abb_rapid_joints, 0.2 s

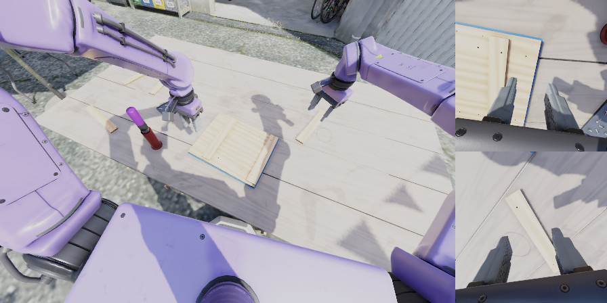R joints 116 29 53 67 92 95 -132, 620 -235 888, 0 0 -100, 76 65 0, 58. L joints 161 6 6 116 5 -54 7, 448 227 886, 0 -1 -100, 30 95 -1, 41. Torso joints 626. Base. Camera 116 15 1326, 49 11 -86, 22 -97 0
T_ROB_R: MoveAbsJ [116.4,29.1,53.2,67.1,92.0,95.1,-131.6], vmax, fine, tool0;
T_ROB_R: g_MoveTo 58.0;
T_ROB_L: MoveAbsJ [161.3,6.0,5.9,116.2,4.6,-53.7,7.4], vmax, fine, tool0;
T_ROB_L: g_MoveTo 41.0;
Set_torso [626.2];
Set_base [0.0,0.0,0.0];

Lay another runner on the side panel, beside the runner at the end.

T_ROB_R: MoveAbsJ [115.1,27.3,52.8,59.9,92.3,97.8,-154.1], vmax, fine, tool0;
T_ROB_L: MoveAbsJ [161.3,6.1,5.8,116.2,4.6,-53.7,7.4], vmax, fine, tool0;
